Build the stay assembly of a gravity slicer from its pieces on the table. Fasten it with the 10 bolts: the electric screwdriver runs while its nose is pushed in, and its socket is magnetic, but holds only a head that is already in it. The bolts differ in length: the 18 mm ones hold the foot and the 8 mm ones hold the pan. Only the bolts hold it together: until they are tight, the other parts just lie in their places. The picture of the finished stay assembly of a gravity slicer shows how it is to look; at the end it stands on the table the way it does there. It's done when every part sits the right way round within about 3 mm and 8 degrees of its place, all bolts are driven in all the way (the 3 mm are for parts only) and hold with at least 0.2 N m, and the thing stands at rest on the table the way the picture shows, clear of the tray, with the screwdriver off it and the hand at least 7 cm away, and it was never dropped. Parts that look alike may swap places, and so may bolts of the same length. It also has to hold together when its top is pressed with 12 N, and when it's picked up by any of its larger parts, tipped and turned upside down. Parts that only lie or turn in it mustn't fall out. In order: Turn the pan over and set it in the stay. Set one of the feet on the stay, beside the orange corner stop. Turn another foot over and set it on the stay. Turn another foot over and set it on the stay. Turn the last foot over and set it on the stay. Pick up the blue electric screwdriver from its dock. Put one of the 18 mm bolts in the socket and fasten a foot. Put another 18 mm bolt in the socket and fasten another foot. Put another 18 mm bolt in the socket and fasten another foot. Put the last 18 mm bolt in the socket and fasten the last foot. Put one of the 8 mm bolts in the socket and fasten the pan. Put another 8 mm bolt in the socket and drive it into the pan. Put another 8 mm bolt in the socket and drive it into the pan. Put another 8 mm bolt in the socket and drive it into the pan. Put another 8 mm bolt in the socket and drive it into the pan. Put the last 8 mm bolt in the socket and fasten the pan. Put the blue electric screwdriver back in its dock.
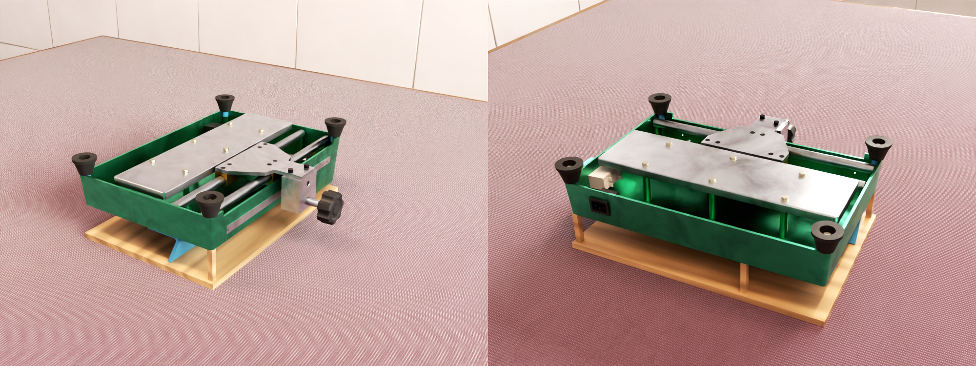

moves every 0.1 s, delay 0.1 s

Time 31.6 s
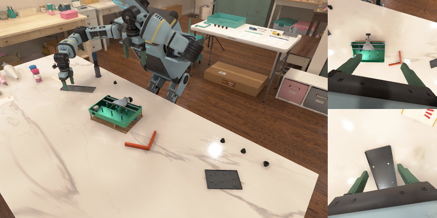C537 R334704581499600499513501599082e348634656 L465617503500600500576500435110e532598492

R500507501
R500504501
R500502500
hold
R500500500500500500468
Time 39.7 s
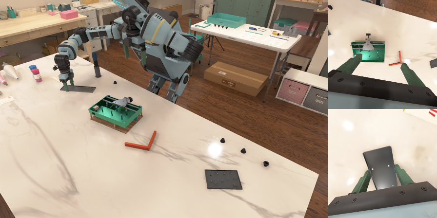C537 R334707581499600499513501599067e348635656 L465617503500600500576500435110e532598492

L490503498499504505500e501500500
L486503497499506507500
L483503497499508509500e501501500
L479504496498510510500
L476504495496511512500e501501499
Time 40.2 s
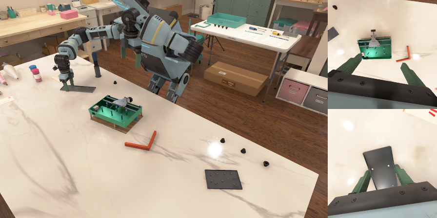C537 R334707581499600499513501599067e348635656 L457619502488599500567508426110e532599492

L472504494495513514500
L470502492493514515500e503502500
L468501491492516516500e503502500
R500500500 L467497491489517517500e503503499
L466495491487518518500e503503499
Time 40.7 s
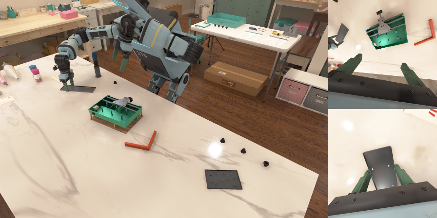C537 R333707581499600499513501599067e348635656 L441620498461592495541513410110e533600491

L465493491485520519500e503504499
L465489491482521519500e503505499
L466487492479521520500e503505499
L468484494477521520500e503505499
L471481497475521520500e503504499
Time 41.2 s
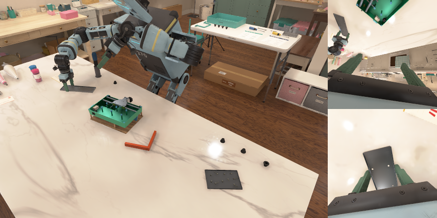C537 R333707581499600499513501599067e348635656 L421615494428569490503488401110e534602491

L473479498472520520500e503505499
L473477499468519520500e500505499
L473479501465518519500e497505499
Re500497500 L473480505461517519500e494503499
L475482510459517518500
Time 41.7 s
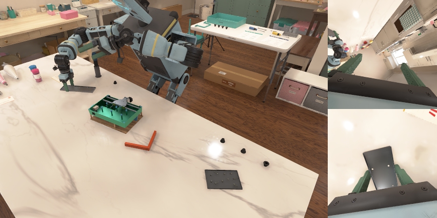C537 R333707581499600499513501599067e348635656 L406603494406532491483432429110e533604490

L479485518459517517500e490504498
L483491523460516517500
L487494529460517516500
L491500532461517515500
L495503534463517515500
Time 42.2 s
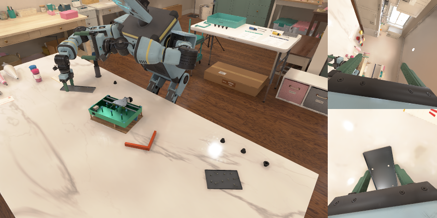C537 R333707581499600499513501599067e348634655 L397597507401500512500400502110e528607489

L498509536466517513500
L501512535469516512500
L504515533472516512500
L506518530475515510500
L507518527478514509500
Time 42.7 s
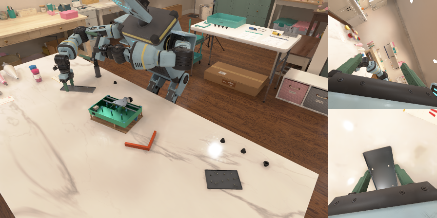C537 R333707581499600499513501599067e348634655 L397604526411493544532422553110e523608489

L508516524481513508500
L508515519485511507500
L507512515488508505500
L505510511491506504500
L503507507494505502500
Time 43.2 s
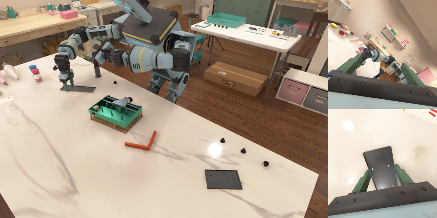C537 R333707581499600499513501599067e348634656 L401612537422499563553446565110e520609489

L502504503497503501500
hold
hold
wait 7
R500499500 L499500500500500500495
R500494501499500499500 L496500502498500502500
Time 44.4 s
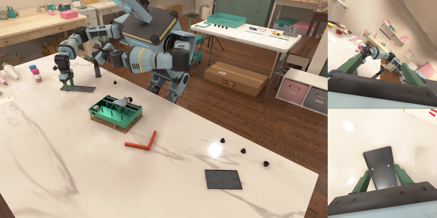C537 R333707581499600499513501599067e348634655 L402614538424500565557450565110e520609489

R501486500498501498500 L493500504495500504486
R502475498497502495500 L487500506491500508500
R504467496494504491500 L481499509487500512491
R511463492489507485500 L474500512483500514500
R520463487485509480500 L472500514482500515500
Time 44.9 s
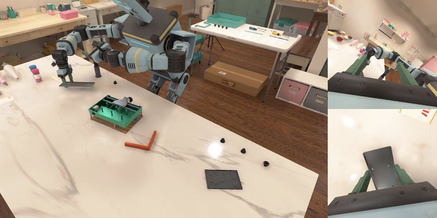C537 R335697581507600493516505598067e348631659 L396614541424499566562466571083e513611489

R526465484484510477500 L474500512484499514500
R529468482485509475500 L479500509488499511500
R530469480486509474500 L486500507493500506500
R530469481487509474500 L492500506
R529468481487508474500
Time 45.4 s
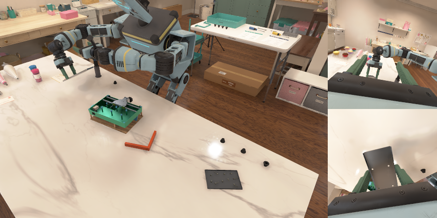C537 R348678572543583463539520590067e349632665 L384614547424500565565499576083e500615492

R529467480487507473500e501506504
R530467481488506473500
R529465482488505473500
R528466482489504473500
R525468482490503473500
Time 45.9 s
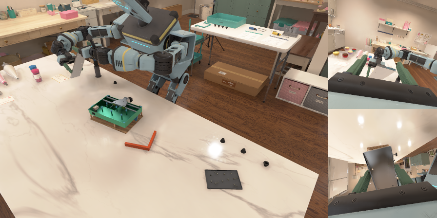C537 R364659561568542441560514579067e350636668 L383614547424500565565499576083e500615492

R522471485491502476500
R518476489492502480500
R512483493494501486500
R507490497497500492500
R502496499
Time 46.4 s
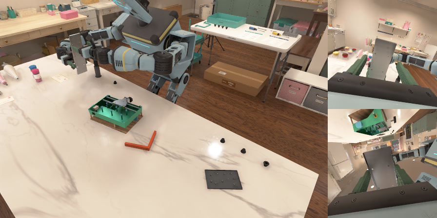C537 R375645554575503434566501575067e351644665 L383614547424500565565499576083e500615492

hold
R500500500
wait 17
L498500501
L495501503e495497502
L492501506
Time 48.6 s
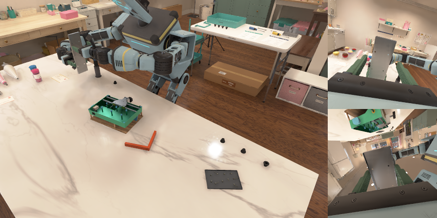C537 R376644554575501434566500575067e351644665 L383614547424500565565499576083e499615492

L489500509499500501500
L489500510
L491501508
L492500507
L493500506
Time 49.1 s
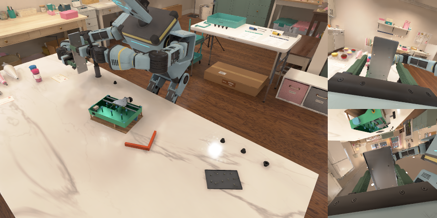C537 R376644554575501434566500575067e351644665 L378614552425500566566501575083e494614495

L493499505
L494499504
L497499503
L499499502
hold
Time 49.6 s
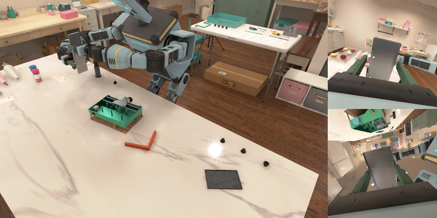C537 R376644554575501434566500575067e351644665 L375614554425500566566501575083e490614496

hold
L500500500500500500468
hold
hold
hold
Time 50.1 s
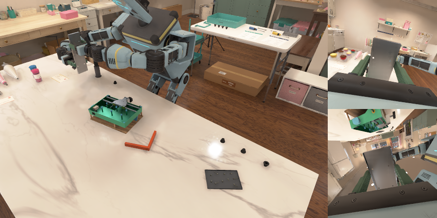C537 R376644554575501434566500575067e351644665 L375614555425500566566501575068e490614496

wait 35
R500500500499500500515
hold
hold
hold
hold
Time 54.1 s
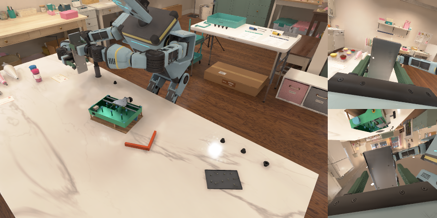C537 R376644554575500434566500575082e351644665 L375614555425500566566501575067e490614496

R497500503501500501500 L503500497
R493501507501500503500 L507501493500499499500
R488501514501500508500e499488511 L513508486497499495500
R485502521501499513500 L518517480493500490500
R488501524502498520500 L521528476489500484500
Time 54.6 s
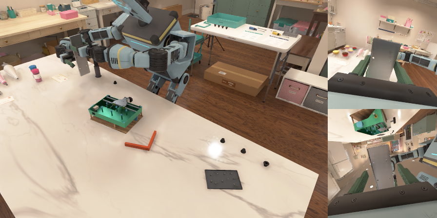C537 R372644558575508434566505575082e351642668 L379617550424506565565500576067e494612495

R495501524504496525500 L521536472487500479500
R498500524504495527500 L522540469485499477500e509452514
R497500524504494528500 L522542468484498477500
R496500524505493528500 L523541467484498477500e499469516
R496501525506492527500 L524541465484498476500e496481512
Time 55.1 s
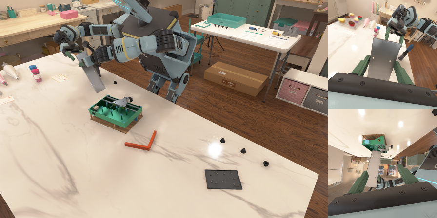C537 R369645572567547442550528582082e351632676 L391637534434550556562494578067e501590499

R497500525506490526500 L525542464484498476500e494489508
R496499525507489525500 L525542465484497477500e491495506
R495498525508488525500 L524542466483497478500e489500505
R495496525508487524500 L523540466483497478500e486504504
R495496525509486523500 L523539465483497478500e483508502
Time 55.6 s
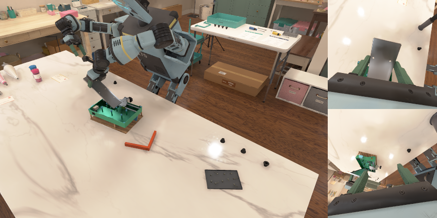C537 R366644586544581462516534593082e352625679 L405660514462587532556493583067e498585503

R495497526510485523500 L523539465483497478500e482513501
R495497526511485522500 L521536469484497480500e482516500
R495497525512485520500 L518530475486497483500e485516500
R495496522511486518500 L513521482490498488500
R496497519510489515500 L508513489494499493500e493509500
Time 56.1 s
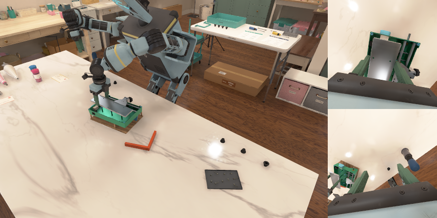C537 R363643600514598488479514597082e351619677 L416678497495600504549499587067e490592503

R497498514508492511500 L503505495497500497500
R499498508505495506500
R499499504502498503500
hold
hold
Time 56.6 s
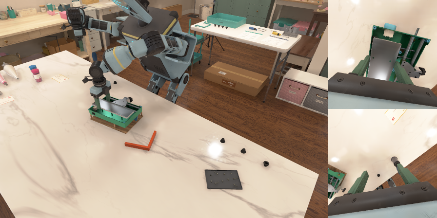C537 R362641605499600499468501595082e351618675 L418680495499600500548500588067e488594503

L500500500
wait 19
L500500501
L500501503e500504498
L500503507499500499500e501507496
L500506510e501509495
L498507514e499510496
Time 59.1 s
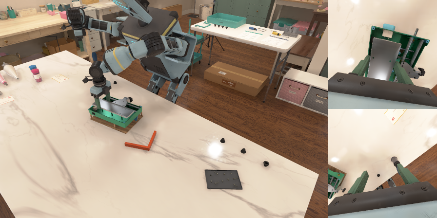C537 R362642605500600499468501595082e351618675 L418681496500600500548500587067e488596503

L498510517
L499510515
L500509511
L500508507
L500506503
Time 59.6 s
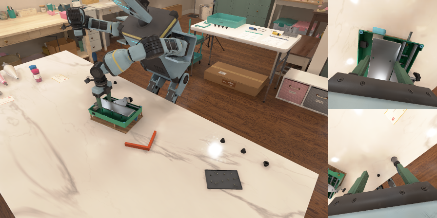C537 R362642605500600499468501595082e351618675 L417686504500600500548500588067e487599502

L500505500
L500504499
L500503499
hold
L501502500
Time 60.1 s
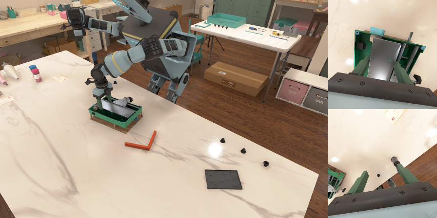C537 R362642605500600499468501595082e351618675 L417688504500600500548500588067e486600502

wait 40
L501502500500500500514
L501502500500500500509
hold
hold
L500498499
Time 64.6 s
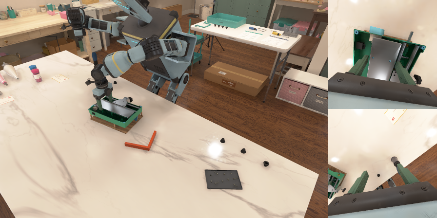C537 R362642605500600499468501595082e351618675 L417689504500600500548500587076e486600502

L499492499
L502487498500501500497
L513484495500502500500
L526485490500504500496e528492489
L539491483500505500500e543502481
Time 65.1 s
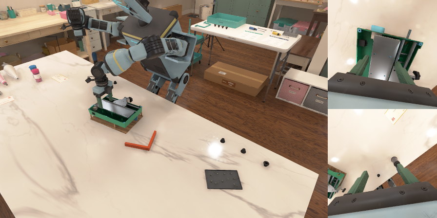C537 R362642605500600499468501595082e351618675 L420684503500600500550500587073e490598501

L548497479500506499495
L550500480500506499500e552507483
L549500481500506500495e554513485
L549501481501507500500
L549501481501507499496
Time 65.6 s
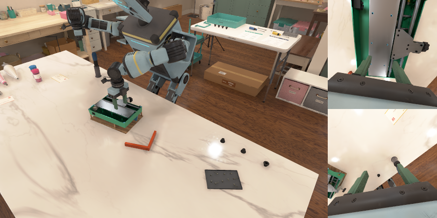C537 R362641605500600499468501595082e351617675 L444681493500600499559501581059e516600491

L547498481500506499500e551514498
R500500500 L548499481500506500495
L548502481500506500500
L548503481500506499495
L548502481500506499500
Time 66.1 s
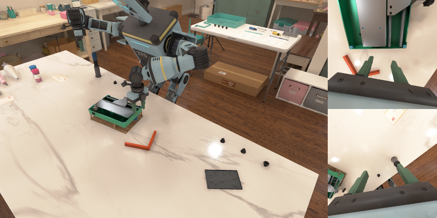C537 R362642605500600499468501595082e351618675 L471681482499600500569501573050e545608491

L549501481500507500497
L549500481500507500500e543521516
L548500481500506499500
L548500482500506499500
L548500482500506500500
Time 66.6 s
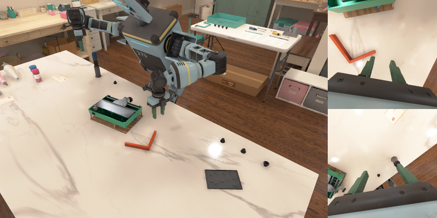C537 R362642605500600499468501595082e351618675 L497682471500600500577500563042e568617499

L548500481499506500500
L550501480500506499500
L549500480500507499500
L548500480500507500500
L548500480500506500500
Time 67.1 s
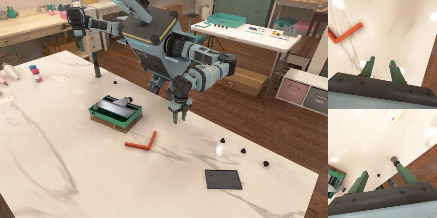C537 R362642605500600499468501595082e351618675 L524682460500600500585501553042e584625510

L550499479500506499500
L550499480499506499500
L550501481499507500500
L549505481500507500500
L544511482500507499500
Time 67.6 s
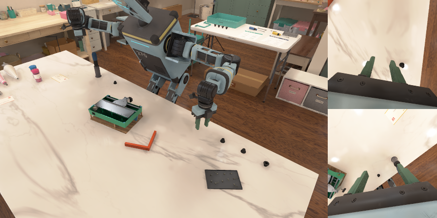C537 R362642605500600499468501595082e351618675 L552682449499600500590501543042e590628517

L533521486500506499500
L521526491499505499500
L512522494499503500500
L507514496500502500500
hold
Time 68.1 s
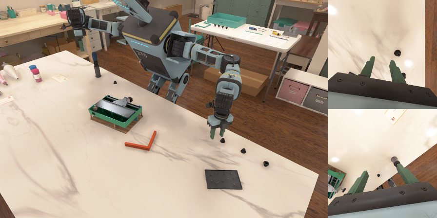C537 R362642605500600499468501595082e351618675 L568692442499600500594501533042e590628517

L500501500
hold
hold
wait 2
B499503500
B498507500
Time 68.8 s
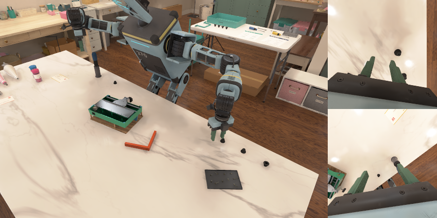C537 R362642605500600499468501595082e351618675 L569693442500600500595500532042e590628516

B498512500
B497517500
B496522500
B495526500
B495529500
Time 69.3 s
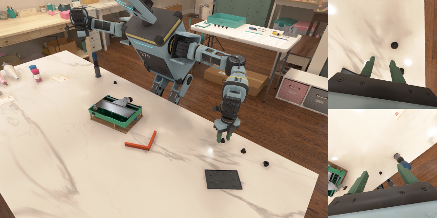C537 R370642600500600499468501595082e357618671 L576693438500600500595500533042e596628512

B494531500
B493533500
B493535500
B493537500
B493537500
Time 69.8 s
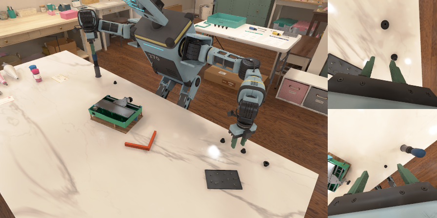C537 R386642591500600499468501595082e373618662 L592693428500600500595500533042e612628503

B493536500
B494535500
B494534500
B494532500
B494529500
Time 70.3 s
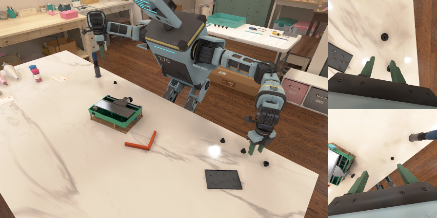C537 R403642581500600499468501595082e390618652 L610693418500600500595500533042e629628493

B495525500
B496521500
B497517500
B498513500
B498508499
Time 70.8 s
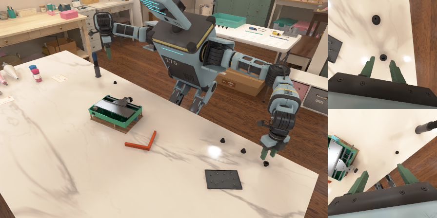C537 R414642575499600499468501595082e402618645 L620693412500600500595500533042e641628487

hold
hold
hold
hold
hold
